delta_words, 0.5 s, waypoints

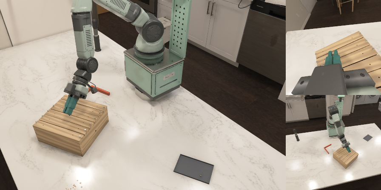R -325 748 832, -34 63 -70, -81 17 55, 6. Camera 913, 0 62 78, 100 0 0

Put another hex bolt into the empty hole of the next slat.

R left 65 down 3 away 103 tipnear 5 cw 9 tipleft 14 close 6
